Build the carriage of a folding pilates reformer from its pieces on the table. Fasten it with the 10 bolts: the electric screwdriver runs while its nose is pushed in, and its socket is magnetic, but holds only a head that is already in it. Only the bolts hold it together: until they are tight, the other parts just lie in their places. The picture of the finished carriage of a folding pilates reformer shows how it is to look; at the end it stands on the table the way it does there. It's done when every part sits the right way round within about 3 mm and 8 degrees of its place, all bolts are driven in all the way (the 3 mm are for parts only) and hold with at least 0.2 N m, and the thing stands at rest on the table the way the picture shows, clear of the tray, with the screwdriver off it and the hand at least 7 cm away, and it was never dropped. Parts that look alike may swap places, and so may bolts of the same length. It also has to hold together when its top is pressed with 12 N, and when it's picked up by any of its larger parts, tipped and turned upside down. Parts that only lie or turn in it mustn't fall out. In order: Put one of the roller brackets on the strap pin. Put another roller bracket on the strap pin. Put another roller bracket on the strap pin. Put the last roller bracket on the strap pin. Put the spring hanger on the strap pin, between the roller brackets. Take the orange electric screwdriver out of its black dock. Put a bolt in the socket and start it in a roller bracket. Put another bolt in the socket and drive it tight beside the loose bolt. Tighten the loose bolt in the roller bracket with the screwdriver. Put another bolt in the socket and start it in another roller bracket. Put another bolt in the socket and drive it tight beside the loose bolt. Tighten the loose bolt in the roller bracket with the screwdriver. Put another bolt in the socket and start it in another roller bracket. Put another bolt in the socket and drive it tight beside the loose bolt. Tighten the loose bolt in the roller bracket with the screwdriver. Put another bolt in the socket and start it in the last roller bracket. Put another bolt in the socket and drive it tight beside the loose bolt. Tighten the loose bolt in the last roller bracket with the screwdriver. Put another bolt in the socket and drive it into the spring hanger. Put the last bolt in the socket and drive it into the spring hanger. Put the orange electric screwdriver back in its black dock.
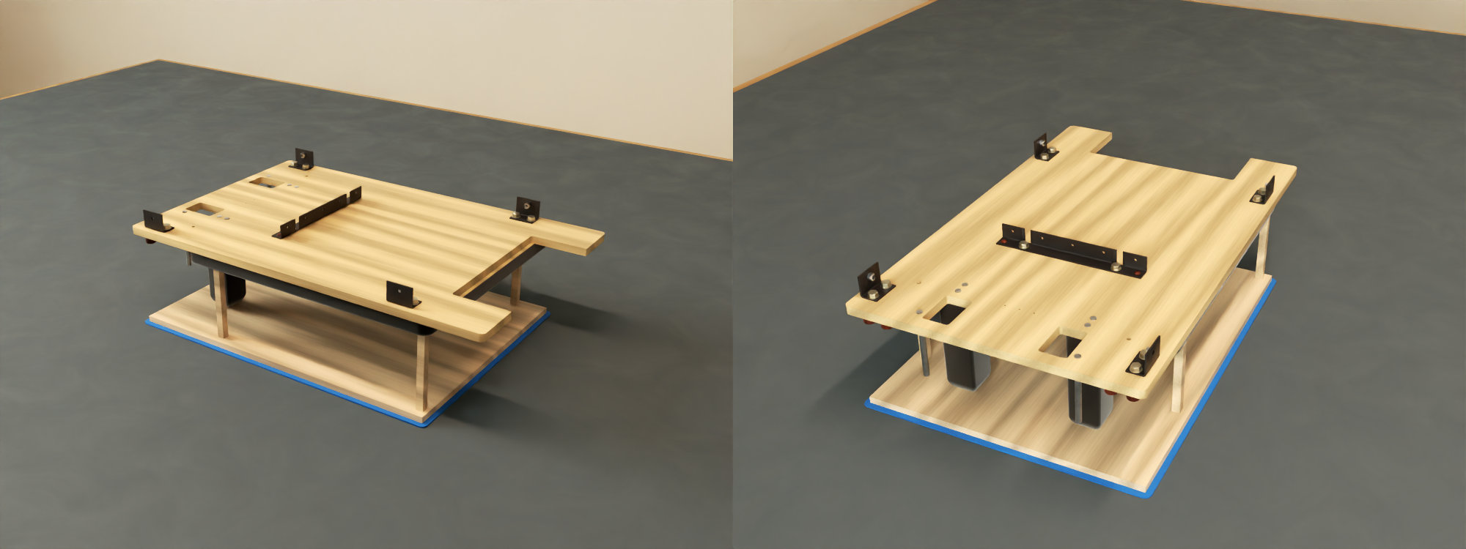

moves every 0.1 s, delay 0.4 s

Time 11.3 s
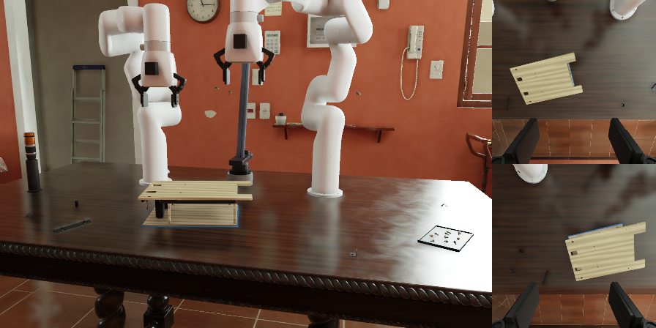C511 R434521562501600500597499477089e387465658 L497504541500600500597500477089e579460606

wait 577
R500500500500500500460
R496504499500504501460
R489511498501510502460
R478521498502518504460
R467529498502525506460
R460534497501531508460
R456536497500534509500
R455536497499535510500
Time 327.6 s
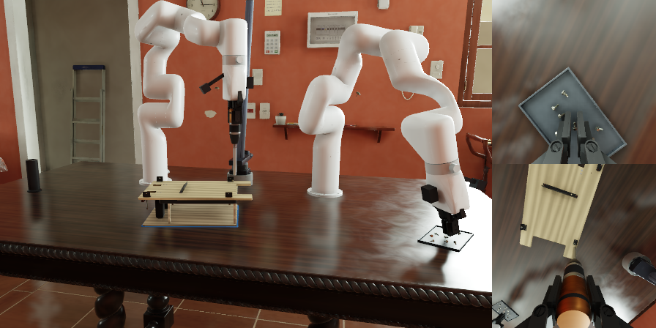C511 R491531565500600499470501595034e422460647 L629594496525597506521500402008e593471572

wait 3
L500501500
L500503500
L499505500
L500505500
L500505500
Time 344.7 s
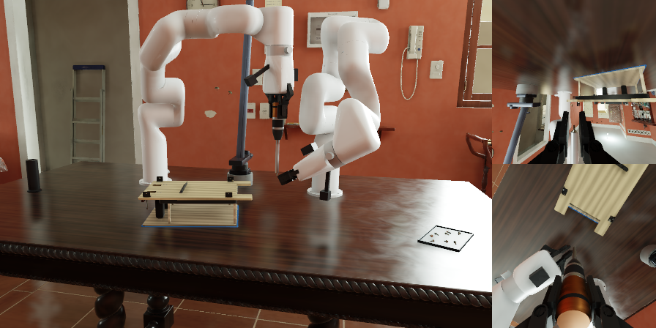C511 R521522549500600499453501588034e431475604 L530572542428551547445500416015e576462586

R452508522 L545507479486504489500
R454508520 L549507477484505487500
R461505517 L551508477484505487500
R469506513 L551509476484506486500
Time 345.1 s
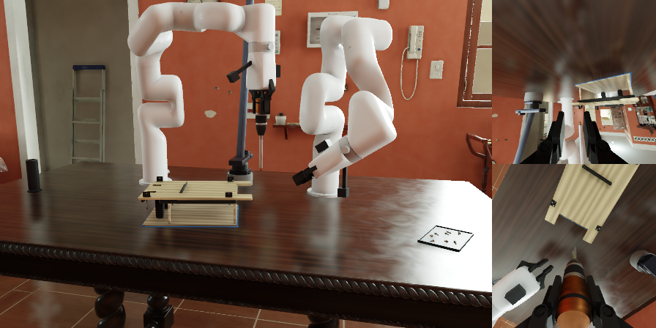C511 R506523556501600499453501588034e420464620 L543572536434562543442495418026e576462588

R479509509 L551509475485506486500
R487513506 L551508475485506485500
R495511503 L552506477485506486500
R498507501 L553505478485507485500
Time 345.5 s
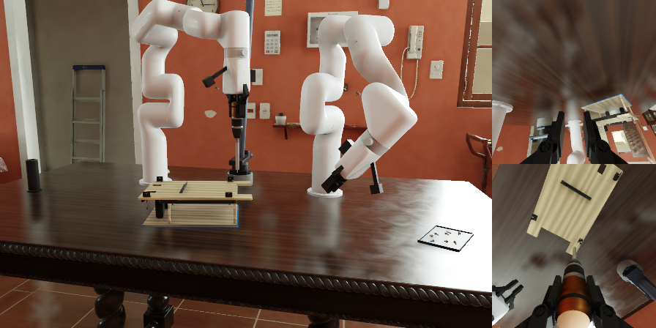C511 R490526563501600499453501588034e422460646 L564575525449580531436488425026e576461590

L555505477486507484500
L552506477486507484500
L549507476487507484500
L547507476488507484500
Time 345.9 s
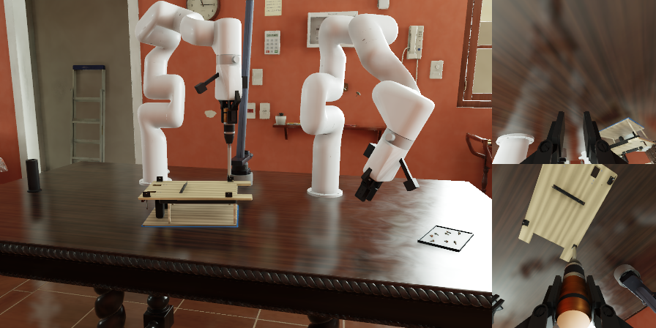C511 R486531565500600499453501588034e422461650 L585578515468593515426486434026e577461590

L548507476488507484500
L545507480489506486500e516504494
L538508484491505488500
L526513490493504491500
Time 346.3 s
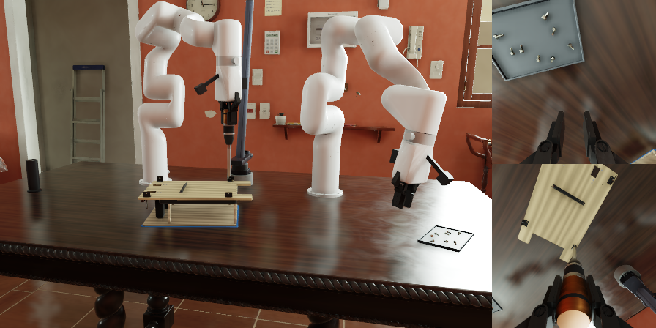C511 R486531565500600499453501588034e422461650 L606580505490599500418491444026e581462588

L514520493496503494500
L505522498498501497500
L501515499
L500508501
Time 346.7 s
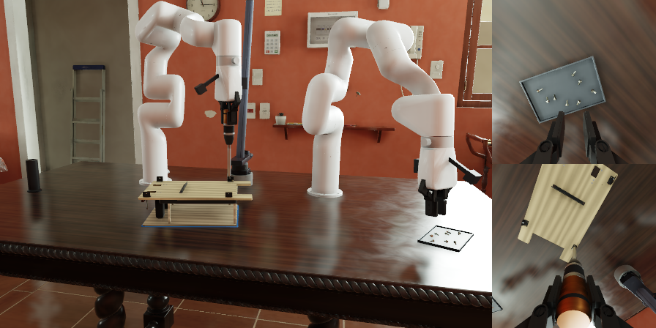C511 R486531565500600499453501588034e422461650 L622584498506599487413499451026e587464585

hold
hold
hold
L500500500
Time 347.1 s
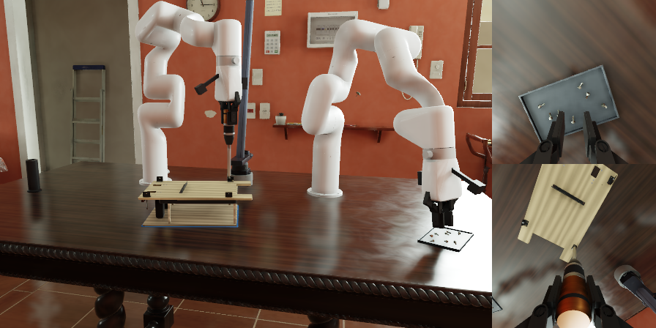C511 R486531565500600499453501588034e422461650 L624590497508599485412500452026e591466581

hold
hold
hold
hold
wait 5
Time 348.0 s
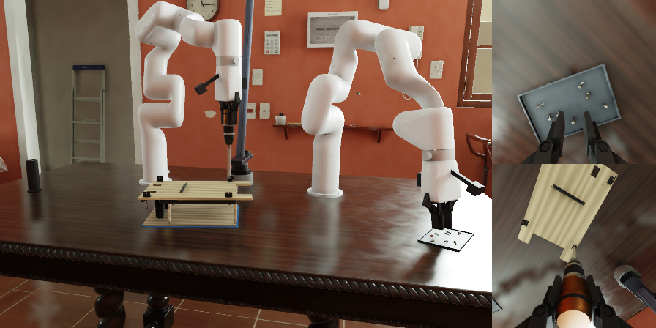C511 R486531565500600499453501588034e422461650 L624591498508599485412500452026e591466581

hold
hold
hold
hold
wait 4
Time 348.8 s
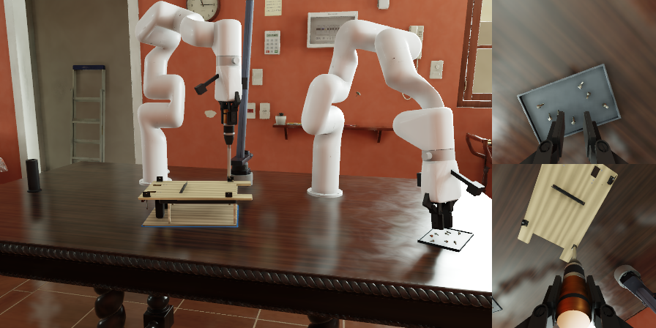C511 R486531565500600499453501588034e422461650 L624591498508599485412500452026e591466581

R499500499
R498501499
R498503499
R500505499
R501504499
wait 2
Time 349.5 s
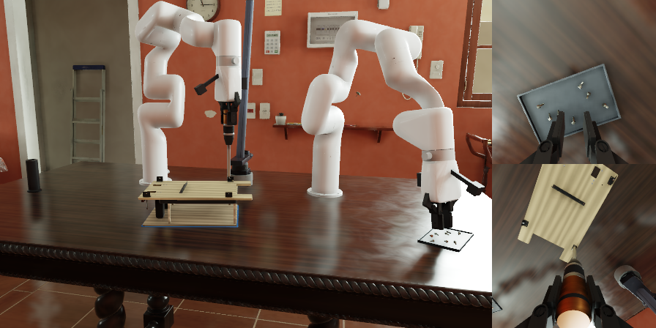C511 R486532565500600499453501588034e422461650 L624591498508599485412500452026e591466581

hold
hold
hold
R499500501
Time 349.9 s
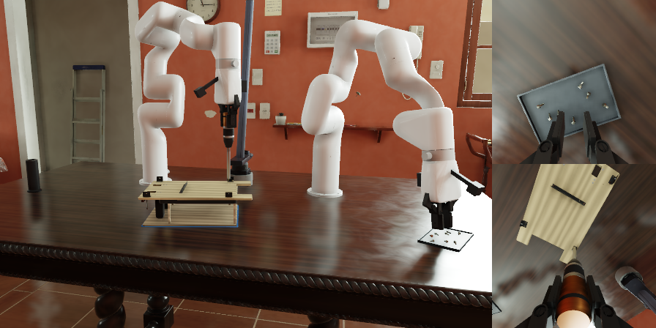C511 R486533564500600499453501588034e422461650 L624591498508599485412500452026e591466581

hold
R500501501
hold
R500501500
hold
R500501500
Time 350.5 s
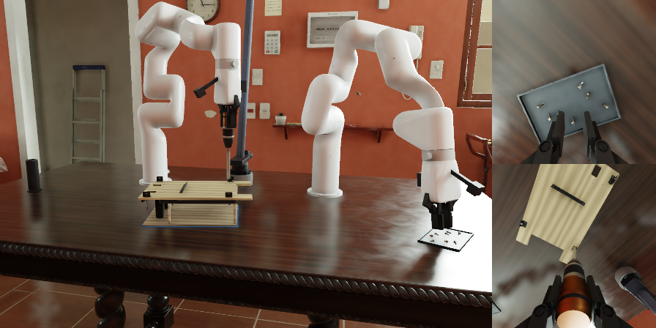C511 R486533565500600499453501588034e422461650 L624591498508599485412500452026e591466581

R500501500
R500501500
hold
R500500500
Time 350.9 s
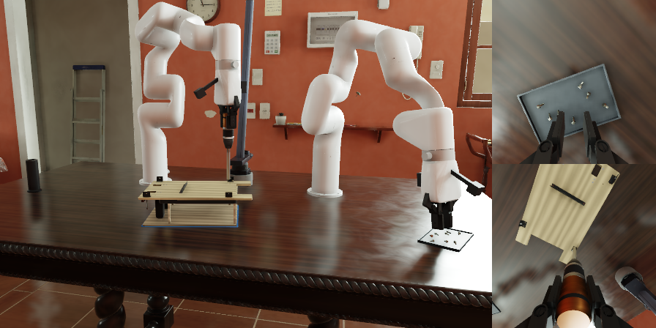C511 R486534565500600499453501588034e422461650 L624591498508599485412500452026e591466581

R500501500
R500501500
R500501500
hold
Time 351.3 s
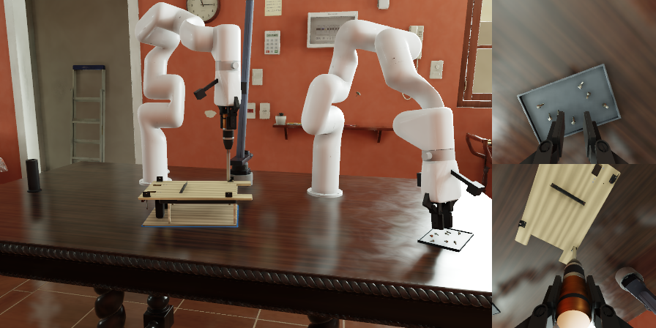C511 R486535565500600499453501588034e422461650 L624591498508599485412500452026e591466581

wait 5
Re497499498
hold
R500503500
hold
R500504500
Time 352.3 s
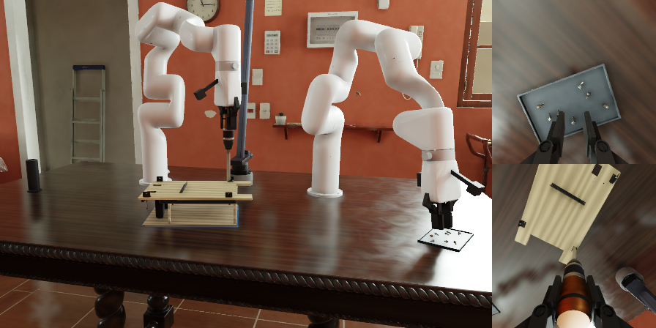C511 R486535565500600499453501588034e422460650 L624591498508599485412500452026e591466581

hold
hold
R499504500
hold
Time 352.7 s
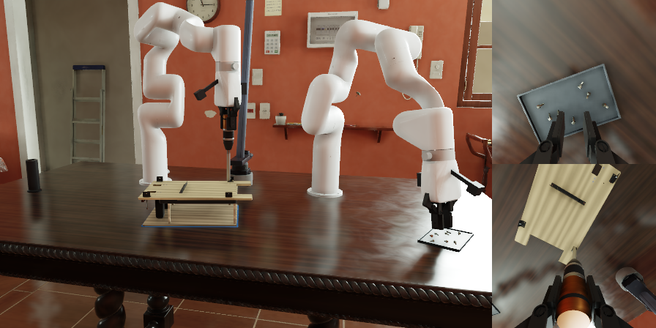C511 R486535565500600499453501588034e421460649 L624591498508599485412500452026e591466581

hold
hold
R500504500
hold
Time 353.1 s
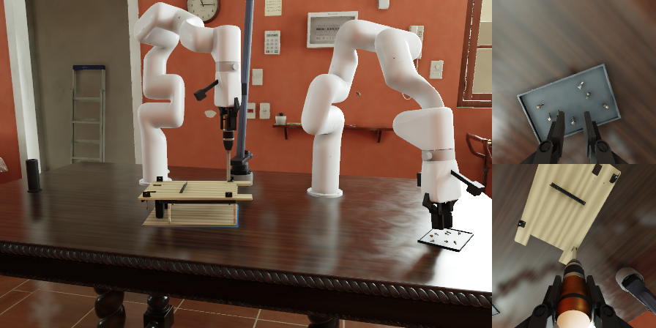C511 R486536564500600499453501588034e421460649 L624591498508599485412500452026e591466581

hold
hold
R500504501
hold
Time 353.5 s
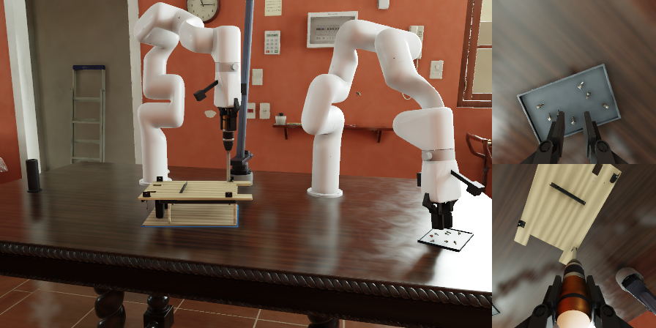C511 R486536564500600500453500588034e421460649 L624591498508599485412500452026e591466581

hold
R500504500
hold
hold
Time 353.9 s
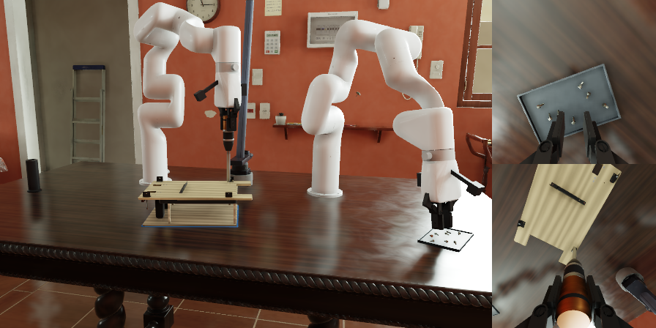C511 R486536564500600499453501588034e421460649 L624591498508599485412500452026e591466581

R499504500
hold
hold
R500504501
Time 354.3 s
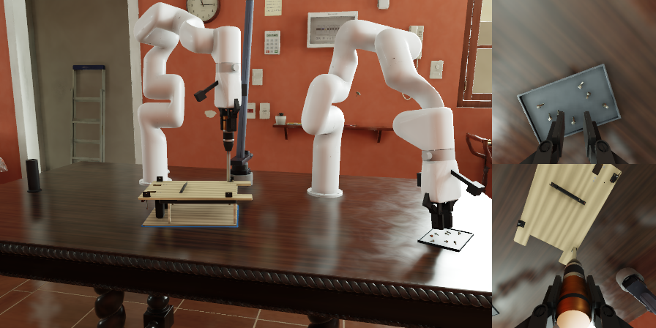C511 R486536564500600499453501588034e421460649 L624591498508599485412500452026e591466581

hold
R500505500
hold
hold
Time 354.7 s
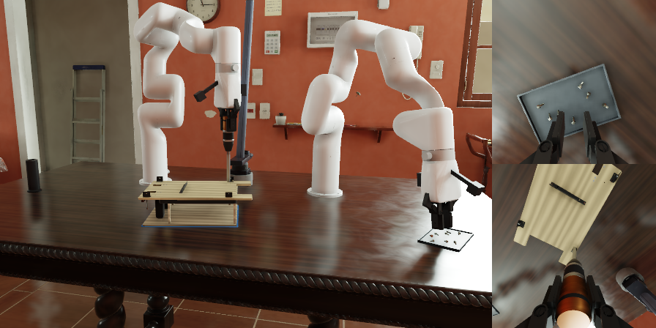C511 R486536564500600500453501588034e421460649 L624591498508599485412500452026e591466581

hold
R500504501
hold
hold
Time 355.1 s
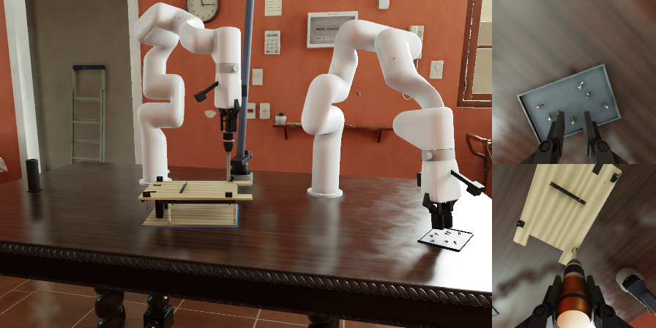C511 R486536564500600500453500588034e421460648 L624591498508599485412500452026e591466581

hold
hold
hold
hold
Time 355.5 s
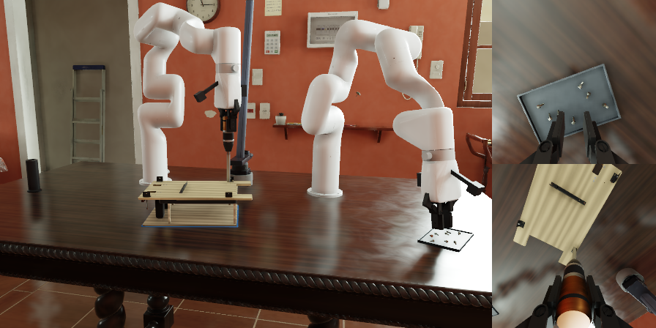C511 R486537565500600499453501588034e421460649 L624591498508599485412500452026e591466581

hold
Re494499495
R500501500
R500497499
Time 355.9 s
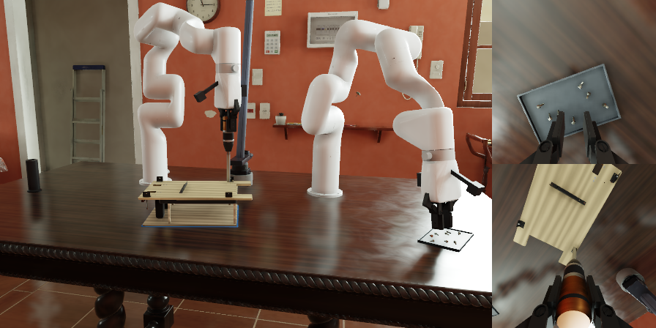C511 R486537565500600499453501588034e421460649 L624591498508599485412500452026e591466581

R500490500
R502485501
R506483502
R511489502
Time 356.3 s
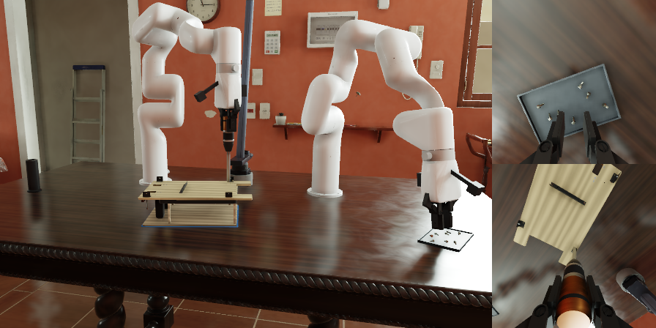C511 R486536564500600499453501588034e420460648 L624591498508599485412500452026e591466581

R512496502
R510498502
R505500501
R502499500
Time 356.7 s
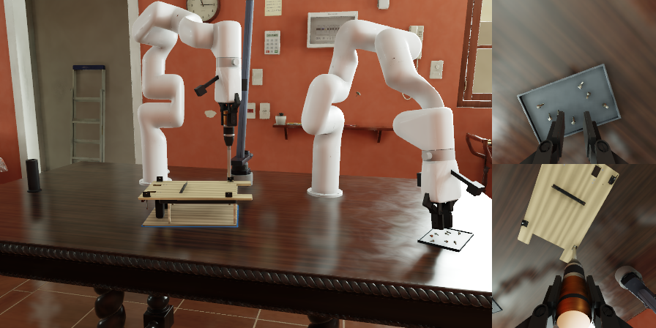C511 R487531565500600499453501588034e420460647 L624591498508599485412500452026e591466581

hold
hold
hold
hold
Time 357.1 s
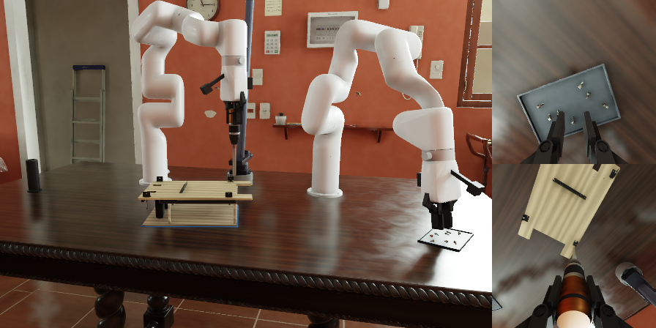C511 R490531566500600499453501588034e420460646 L624591498508599485412500452026e591466581

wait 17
R500499500500502500500
R499499499500507500500
R498499499500513500500
R498499499500515500500
R498499500500516500500
R498499499500516500500
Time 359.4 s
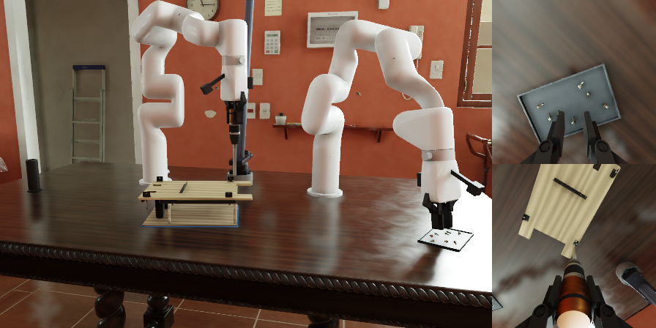C511 R490531566500600499455501589034e420460646 L624591498508599485412500452026e591466581

R498499498500516500500
R498500499500516500500
R498500499500514500500
R499502500500509500500
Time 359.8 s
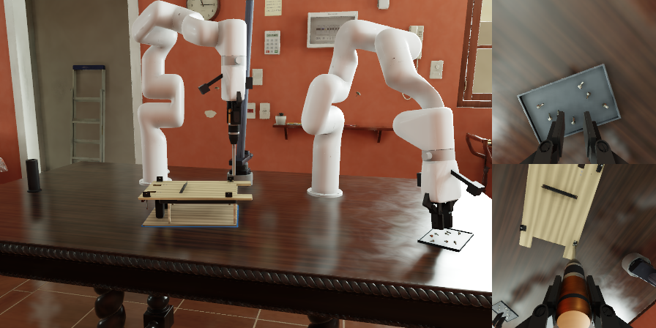C511 R490531565500600499476501597034e420460646 L624591498508599485412500452026e591466581

R499504499
R499506500
R499506499
R500503500
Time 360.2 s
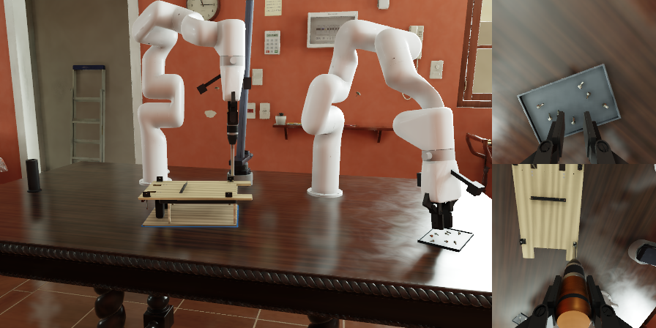C511 R489531565500600499497501600034e420460646 L624591498508599485412500452026e591466581

hold
hold
hold
hold
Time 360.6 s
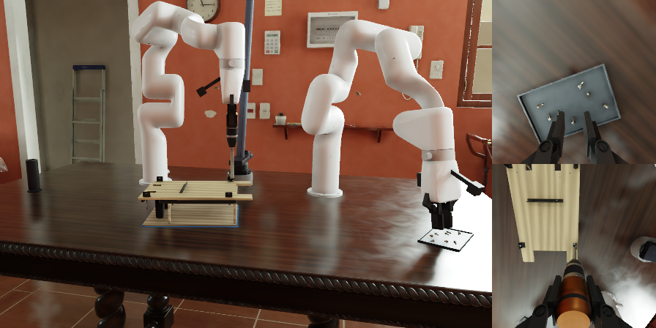C511 R489534564500600499498501600034e420460646 L624591498508599485412500452026e591466581

hold
R501500500
R501501500
hold
R500501500
hold
R500501501
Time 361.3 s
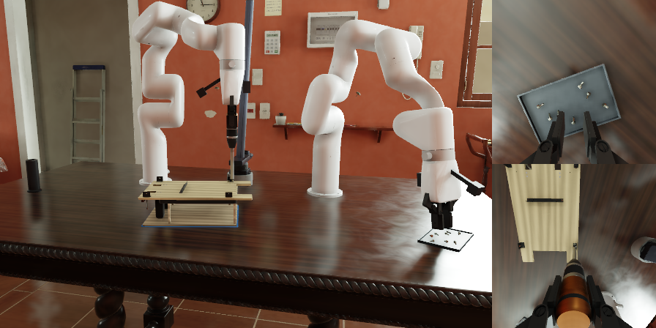C511 R489534564500600499498501600034e420460646 L624591498508599485412500452026e591466581

hold
R500501500
hold
R500501500
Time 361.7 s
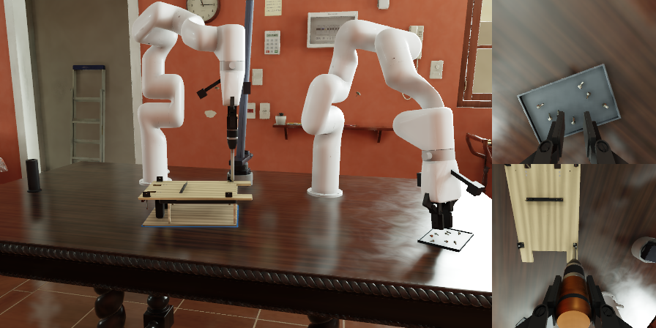C511 R489535564500600499498501600034e420460646 L624591498508599485412500452026e591466581

R500500500
hold
R500501500
hold
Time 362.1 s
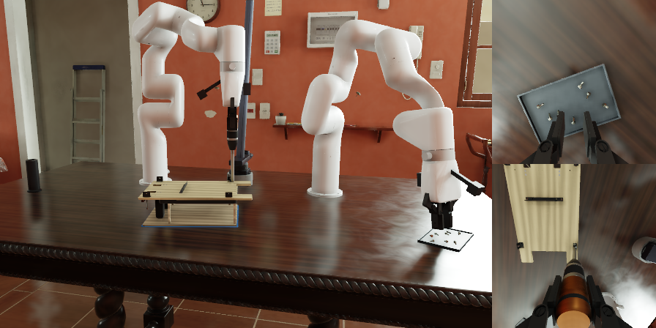C511 R489535564500600499498501600034e420460646 L624591498508599485412500452026e591466581

hold
hold
hold
hold
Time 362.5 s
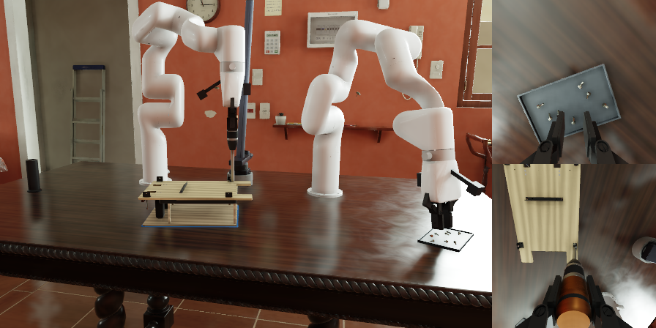C511 R489535564500600499498501600034e420460645 L624591498508599485412500452026e591466581

hold
R500502500
R500503500
hold
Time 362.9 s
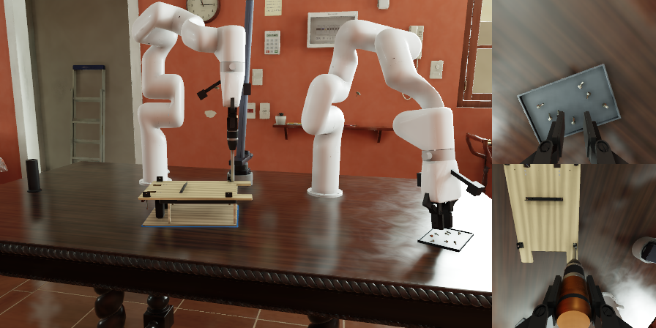C511 R489535564500600499498501600034e420460645 L624591498508599485412500452026e591466581

R499504500
hold
hold
R500503500
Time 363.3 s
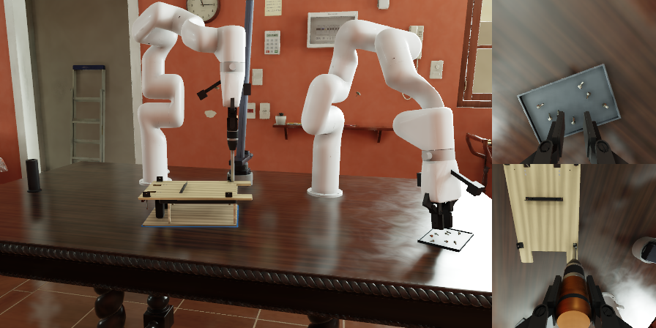C511 R489536564500600499498501600034e420460645 L624591498508599485412500452026e591466581

R500504500
hold
R500504501
hold
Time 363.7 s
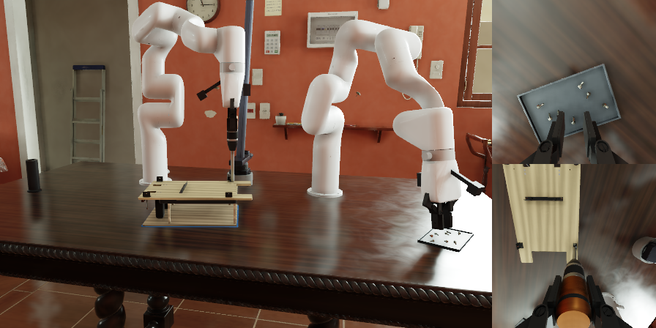C511 R489536564500600500498500600034e420460645 L624591498508599485412500452026e591466581

R499504501
R499504500
hold
R500504500
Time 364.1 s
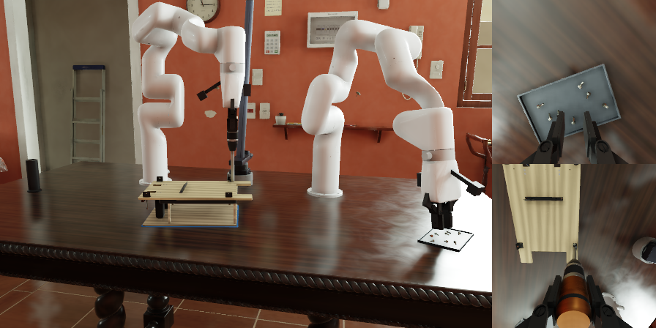C511 R489536564500600499498501600034e420460645 L624591498508599485412500452026e591466581

R500505500
hold
hold
hold
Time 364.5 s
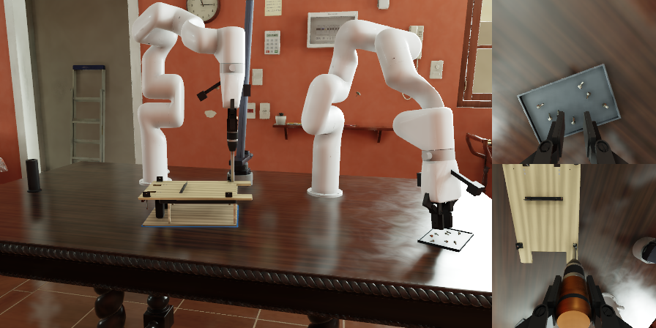C511 R489536564500600499498501600034e420460645 L624591498508599485412500452026e591466581

hold
hold
hold
hold
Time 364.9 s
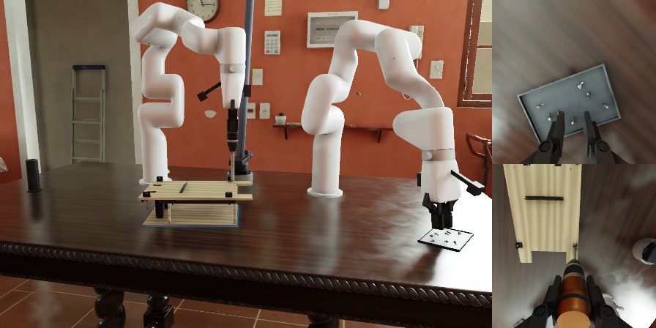C511 R489537564500600499498501600034e420460645 L624591498508599485412500452026e591466581

hold
R499505500
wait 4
Re496500497
R499501501
R499497501
R499490501
R499484501
